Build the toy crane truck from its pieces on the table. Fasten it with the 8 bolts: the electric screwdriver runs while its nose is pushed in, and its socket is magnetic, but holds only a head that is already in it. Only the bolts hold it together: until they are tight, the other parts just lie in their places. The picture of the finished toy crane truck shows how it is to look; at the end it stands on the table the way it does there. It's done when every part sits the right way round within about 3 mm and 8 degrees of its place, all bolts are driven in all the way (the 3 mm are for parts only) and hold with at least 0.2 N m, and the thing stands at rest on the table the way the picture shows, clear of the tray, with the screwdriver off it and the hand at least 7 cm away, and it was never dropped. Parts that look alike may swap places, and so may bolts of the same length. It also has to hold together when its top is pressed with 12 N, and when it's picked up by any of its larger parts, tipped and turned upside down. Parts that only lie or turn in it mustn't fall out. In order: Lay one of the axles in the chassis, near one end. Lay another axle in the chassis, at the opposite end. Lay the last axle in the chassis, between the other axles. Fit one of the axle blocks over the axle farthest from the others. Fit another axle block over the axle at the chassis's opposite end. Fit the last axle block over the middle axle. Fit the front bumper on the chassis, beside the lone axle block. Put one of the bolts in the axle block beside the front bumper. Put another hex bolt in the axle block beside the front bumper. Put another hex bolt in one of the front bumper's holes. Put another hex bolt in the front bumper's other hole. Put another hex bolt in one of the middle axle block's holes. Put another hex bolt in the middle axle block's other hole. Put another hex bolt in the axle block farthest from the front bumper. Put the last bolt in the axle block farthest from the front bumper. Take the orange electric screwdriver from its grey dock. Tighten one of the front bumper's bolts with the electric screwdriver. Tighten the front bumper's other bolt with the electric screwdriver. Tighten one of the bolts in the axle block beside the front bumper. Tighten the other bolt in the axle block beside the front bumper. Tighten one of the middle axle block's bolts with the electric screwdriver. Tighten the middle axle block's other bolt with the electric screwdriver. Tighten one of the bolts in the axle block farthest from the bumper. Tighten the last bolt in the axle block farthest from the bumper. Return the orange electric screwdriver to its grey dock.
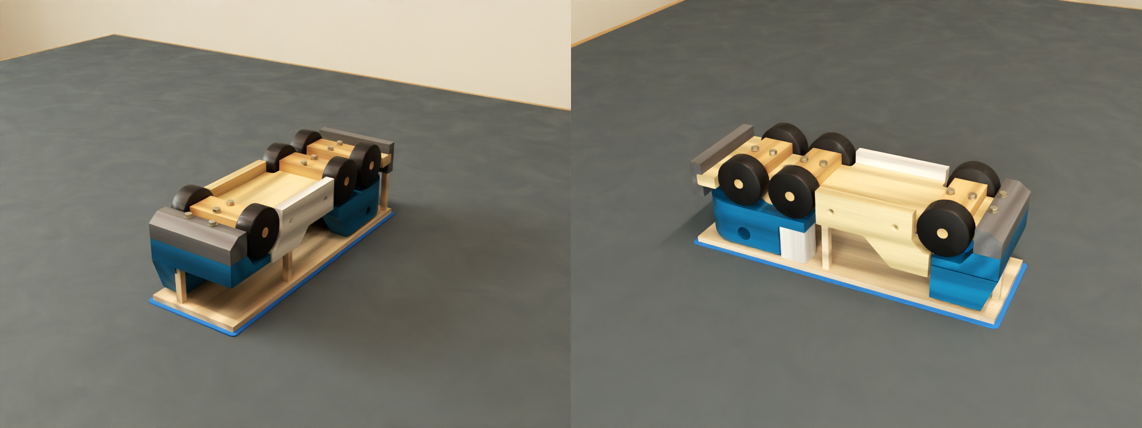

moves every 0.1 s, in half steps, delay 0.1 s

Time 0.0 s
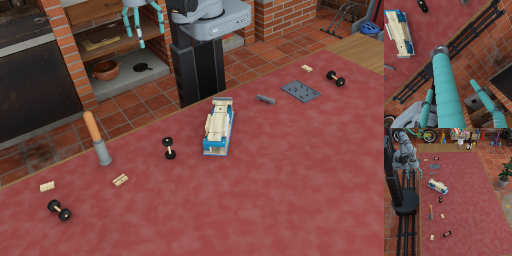C539 R441640559500600500412500452128e475557606

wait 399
R500502500
R500510500e500510500
R500524500e500524500
R500538500e500540500
R500548500e500552500
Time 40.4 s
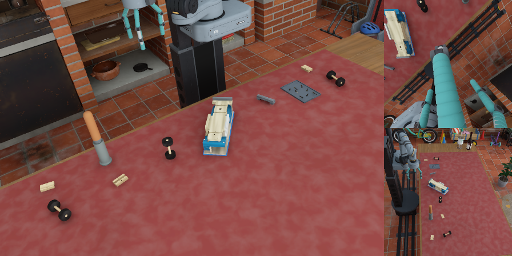C539 R441643559500600500412500452128e475559606

R500556500e500560500
R500562500e500568502
R500560500e502574502
R500554500e504576504
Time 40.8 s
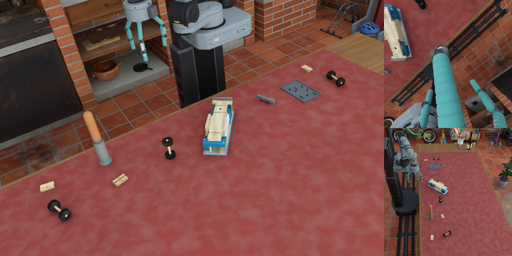C539 R441656559500600500412500452128e475569606

R500546500e504574504
R500534500e504564506
R500518500e502548504
hold
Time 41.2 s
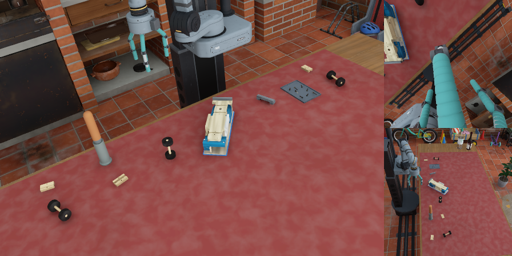C539 R441666559500600500412500452128e475579606

hold
hold
R500502500
hold
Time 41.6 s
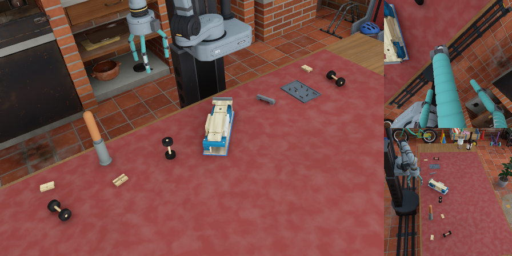C539 R441666559500600500412500452128e475582606

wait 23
R504500500500500500496
R524498496500496500500
R550496494498494500490
R576496492496490500500
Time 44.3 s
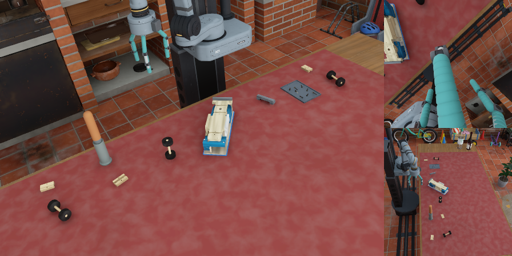C539 R443666559500600500413500451123e476582606

R592496492496488498494
R600494490498488498500
R602494488498488498494
R588496490498490498500
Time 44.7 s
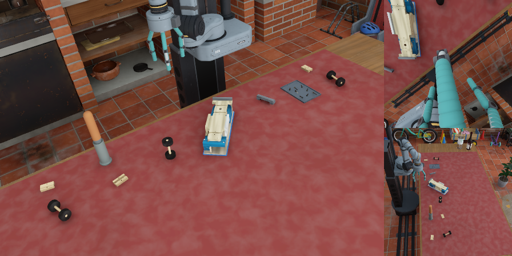C539 R462665557500600497417498444112e485583612

R568496492498492498500e510506514
R558498494498492498500e478506514
R564498494498492498494e462502512
R582496492498490496500e470500502
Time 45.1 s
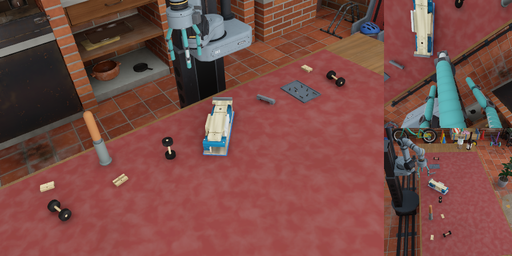C539 R479664555500600495421497439106e487584616

R598496488496488496493e486500492
R606498490496486498500
R606500494496486498494e500498478
R604502498496486498500e492496470
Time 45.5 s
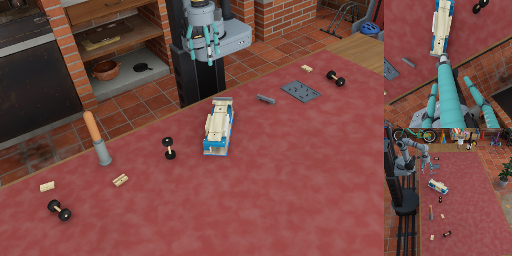C539 R499664553501600493427496432093e485584615

R602506502496486496493e498494464
R602510504496486496500e508494460
R602514506496486498494e516496456
R600516510496488498500
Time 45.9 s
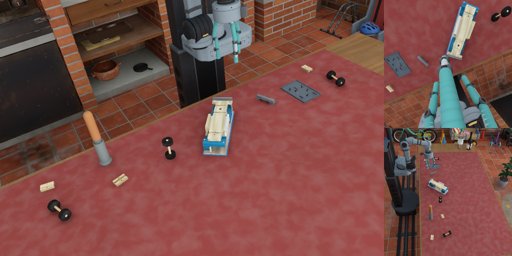C539 R522665553502600490434494425081e485583607

R600520514496488496494
R602526516496486496500
R600530520496486498494
R596530520496486498500
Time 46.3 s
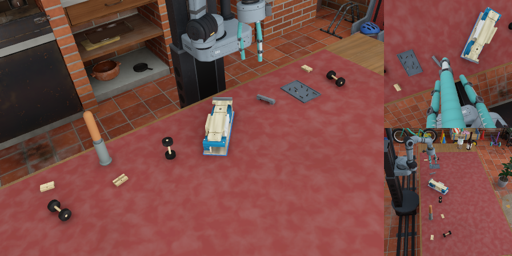C539 R544670556503599488441492419068e495583599

R594532524496486498494
R592538528496488498500
R590540530496488498494
R588540532496488500500
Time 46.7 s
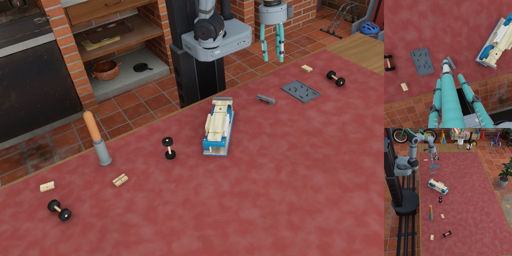C539 R565677562504599485450489414056e511583595

R588540534496488500495
R588544538496488498500
R588546540496488498494e578524504
R584544540496488498500
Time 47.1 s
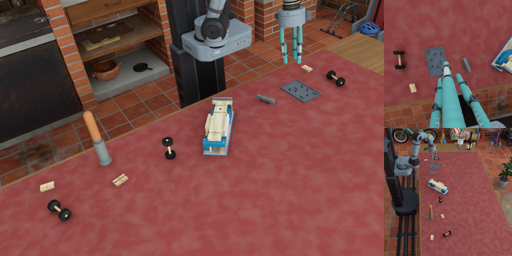C539 R584686570505598483457486411045e530586595

R582544536496488500495
R584544538496488500500
R584546540496488498495
R584546540496488498500
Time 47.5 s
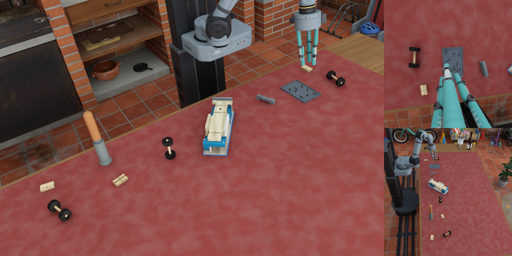C539 R602696579505598480465483408034e549593598

R582546538496488500495
R580548540496488500500
R572544536496490498500
R556532528498492498500
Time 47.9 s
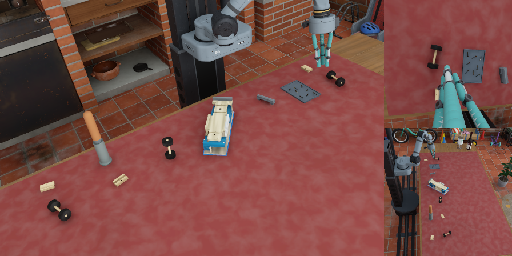C539 R621706588506597478474480405023e567602604

R536520516498494498500
R516508506
R504502498500500498503
R500498498500500498503
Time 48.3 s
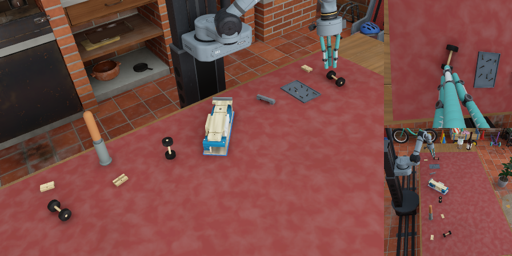C539 R629712593507597477478479405023e575607607

R500500498500500500497
hold
hold
hold
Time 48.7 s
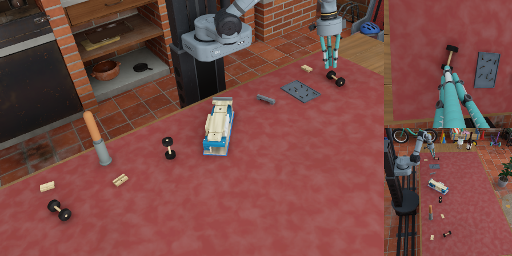C539 R629711593507597477478479405021e575607607

hold
hold
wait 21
R502502494504500502500
R508504478514500504500
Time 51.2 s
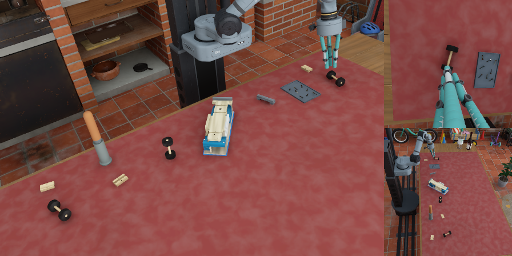C539 R629711593507597477478479405021e575607607

R516508462524500508500
R522510456528500508500
R520512464526498506500
R514514476516498504500
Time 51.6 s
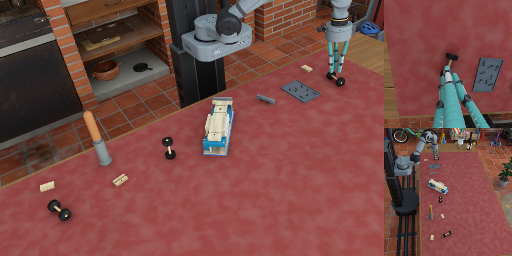C539 R633713585502600494478495403021e579611598

R508520486508500502500
R504528494
R502530496
R498524498
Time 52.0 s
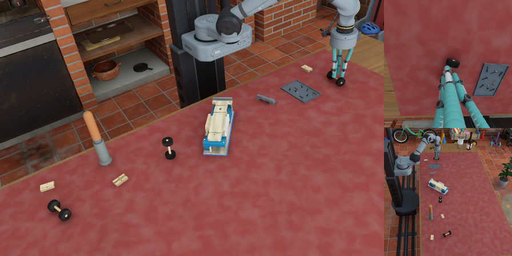C539 R634718582500600500479500402021e583617593

R498516500
R498510500
R502504500
hold
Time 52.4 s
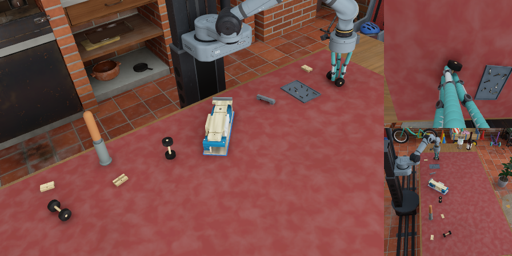C539 R634721582500600500479500402021e584618592

hold
hold
hold
R500500500500500500497
hold
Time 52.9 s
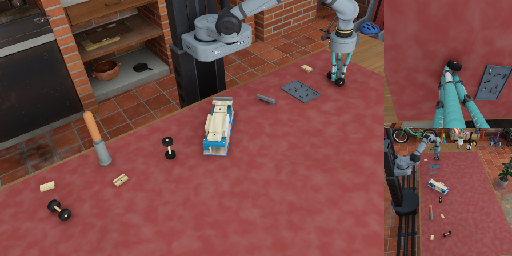C539 R634721582500600500479500402021e584619593

hold
R494500498
R488500498
R482500496
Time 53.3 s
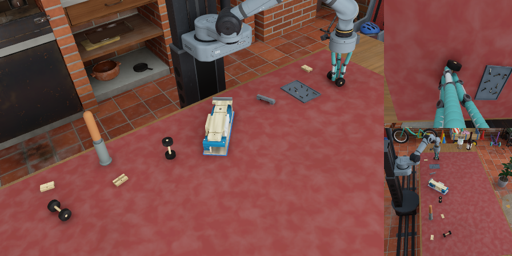C539 R634721582500600500479500402018e584618592

R478500494
R476500494
R478500492
R478500492
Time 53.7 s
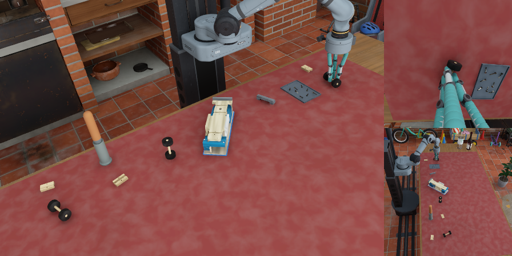C539 R629721581500600500479500402018e580616591

R478498492
R482498494
R488500496
R496502498
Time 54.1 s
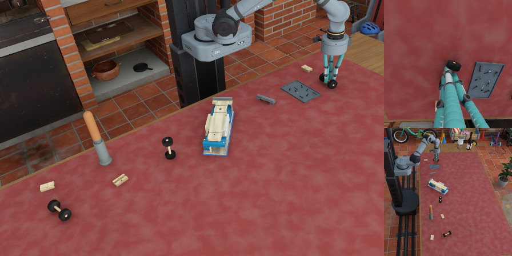C539 R625721579500600500479500402018e577614590

hold
hold
hold
hold
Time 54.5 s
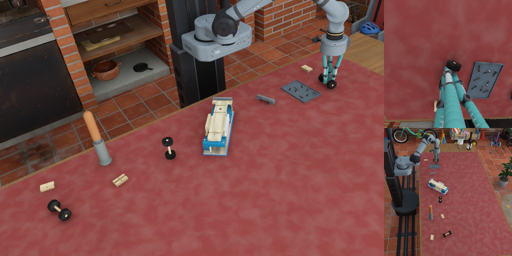C539 R624721579500600500479500402018e577614590

hold
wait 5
R498500500
R498500502
hold
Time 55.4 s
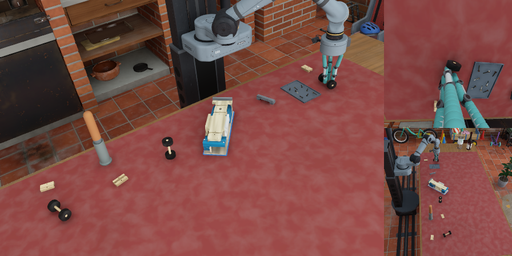C539 R624721579500600500479500402018e577614590

R500502502
R500502502500500500492
hold
hold
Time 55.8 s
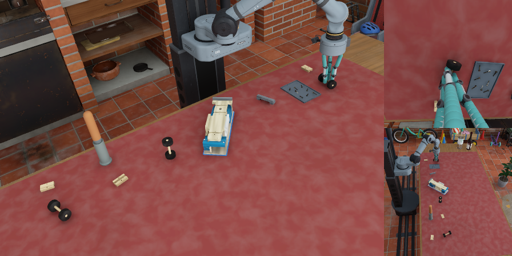C539 R624722579500600500479500402016e577614590

hold
R500500500500500500494
R500500500500500500504
hold
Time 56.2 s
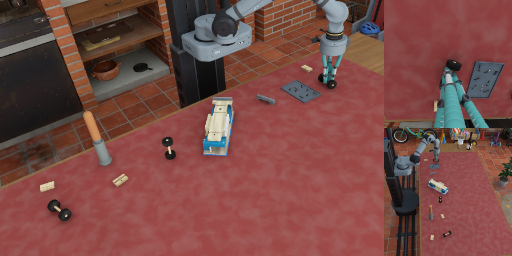C539 R624722579500600500479500402014e577614590

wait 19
R500498500
R498478500
R496452498
R488428492
R478416486
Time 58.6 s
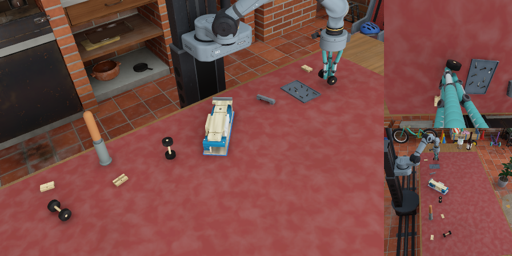C539 R623717579500600500479500402014e575611590

R460420474502496502500
R442434464502490502500
R426454452500484502500
R418472446500482502500
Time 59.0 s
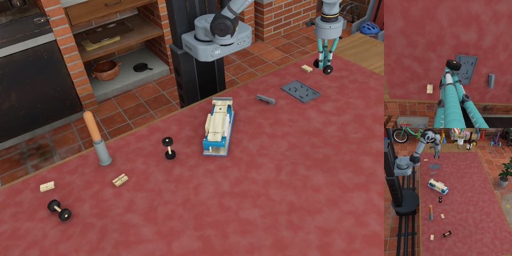C539 R613698572501600500484500401014e563601589

R414486446500480502500
R412494446500478502500
R412498446500478502500
R414500448500480502500
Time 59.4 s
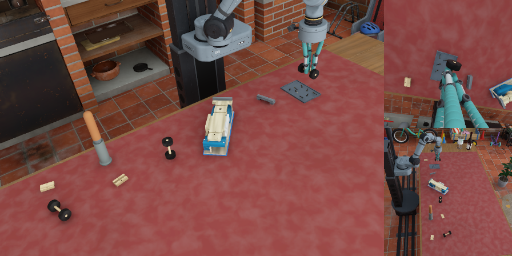C539 R594695560501600500500500400014e548595584

R414500446500480502500
R412500444500478502500
R410500444500478500500
R412502444500480500500
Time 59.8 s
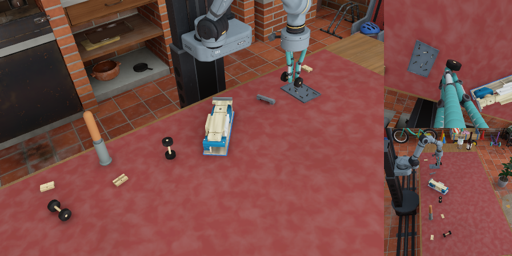C539 R575695548500600500517500401014e535593579

R414502444500480502500
R412502444500478502500e446504476
R412502444500478502500
R412500446500478500500
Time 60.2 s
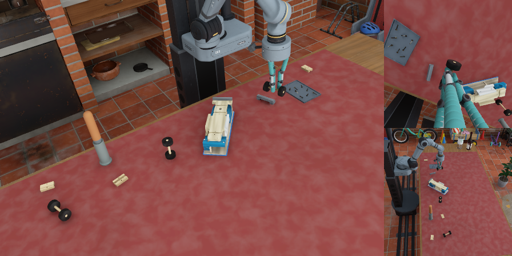C539 R556696536500600500532500405014e523592574

R416498446498480500500
R414498446498480502500
R412498446500478502500
R414500446500478500500
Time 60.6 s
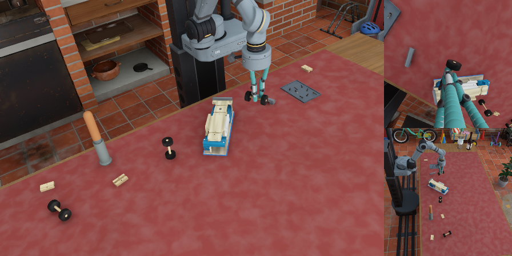C539 R536696524500600500547500412014e512593569

R414502444498478500500
R414500442498478500500
R414500440498478500500
R414500440500480502500
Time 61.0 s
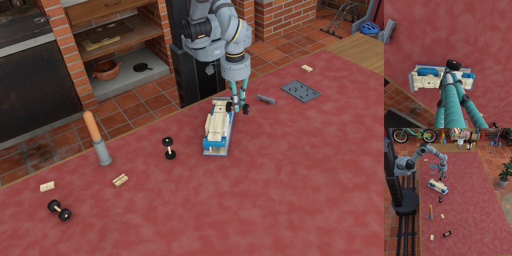C539 R517696511500600500561500421014e502596563

R418500442498480502500
R422502448498480500500
R442514464498484500500
R468526480
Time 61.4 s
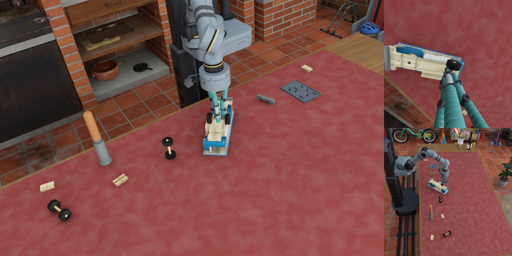C539 R500696500500600501573500431014e493601555

R488520492498498502500
R498506498
hold
hold
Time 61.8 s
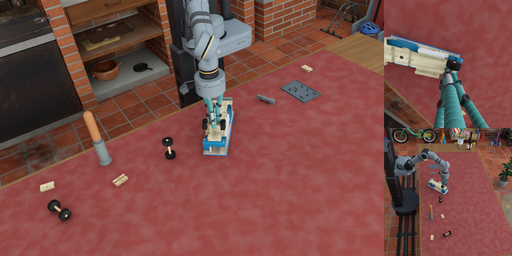C539 R497700498500600500574500433014e491603552

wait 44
R500502500
R498508500500498500500
R498516502
R498520502500498498500
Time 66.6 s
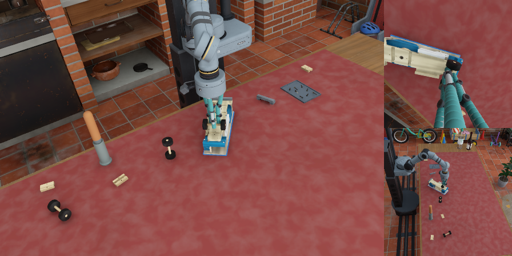C539 R497700498500600500574500433014e491604552

R498518502
hold
hold
R500500500
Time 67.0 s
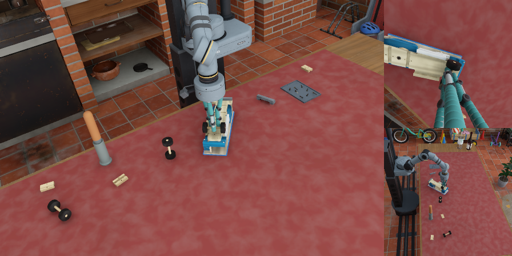C539 R497704498500600500575500434014e491605551

hold
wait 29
R502502498
R502504498
R500506498500502500500
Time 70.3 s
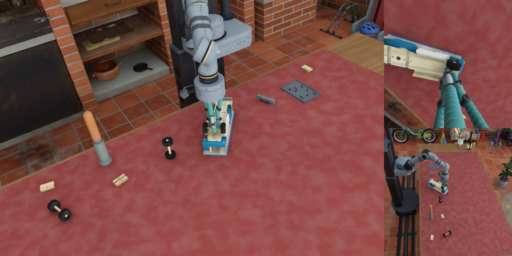C539 R497704498501600500575500434014e491605551

R500506498
R500510500500500500500
R500516500
R500516502
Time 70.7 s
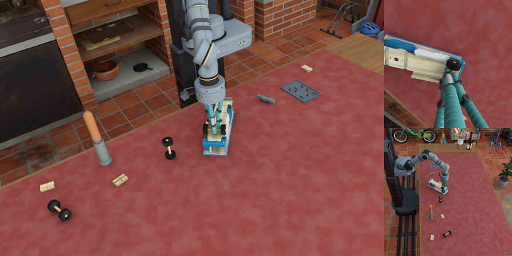C539 R497706498500600500575500433014e491606550

R500512500
R500508500
hold
hold
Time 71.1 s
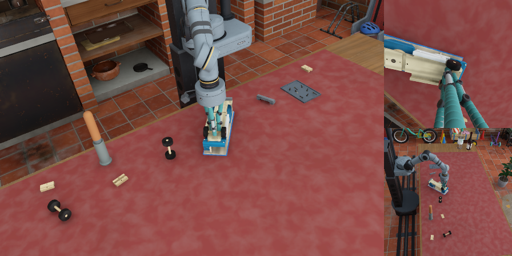C539 R497709498500600500575500433014e491607549

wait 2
R500500500500500500515
R500500500500500500506
hold
R498502500
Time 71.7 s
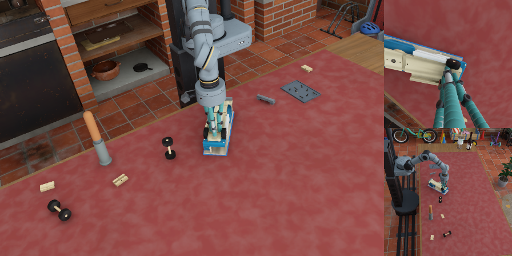C539 R497708498500600500575500433023e491607550

hold
hold
hold
hold
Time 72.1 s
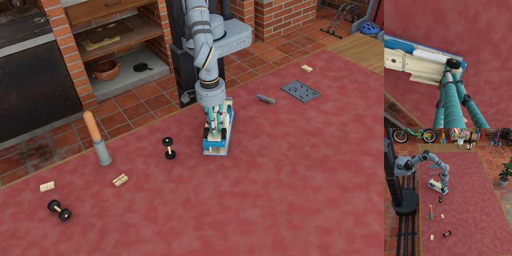C539 R497708498500600500575500433020e491607549

hold
hold
hold
hold
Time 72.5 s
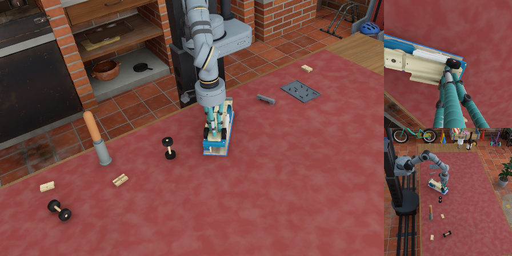C539 R497708498500600500575500433020e491607549

hold
hold
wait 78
R500492500
R500472500
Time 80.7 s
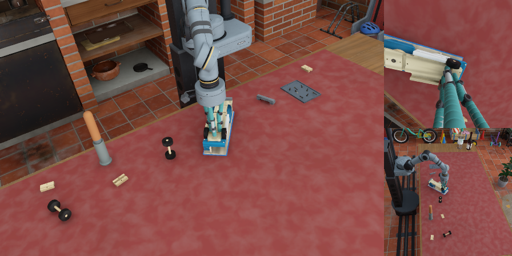C539 R497708498500600500575500433020e491607549

R496450500500502500504
R488438498500506500500
R472446494500520500507
R450466488502546500500
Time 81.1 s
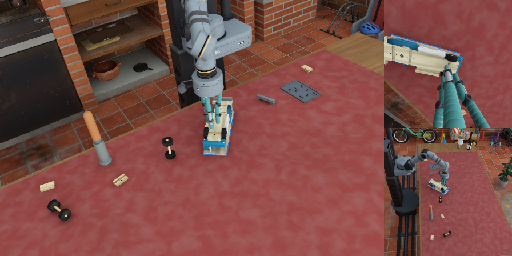C539 R495697498501600499572499430027e490603552

R436486486502564500508
R432498484500570500500
R432502486500572502511
R434502488500572502500
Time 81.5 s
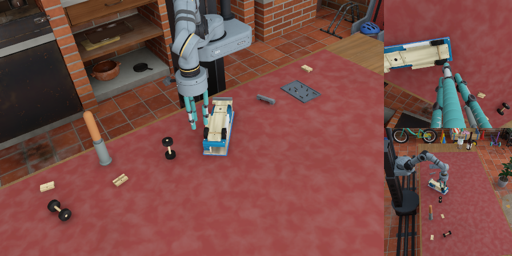C539 R481694495501600500531500405040e484604552

R436502486500572500510
R434502486500572500500
R430506486500570502509
R430512484500568502500
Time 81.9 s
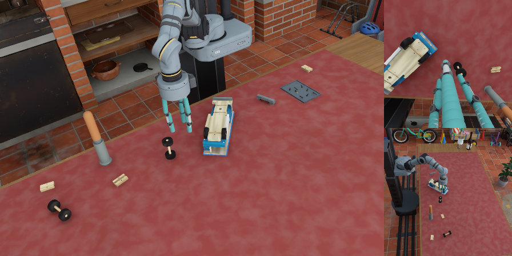C539 R466695492501600500477500403058e477608548

R436522486498554500500
R452530490498526500500
R470526492500506502500
R490514496500500502500
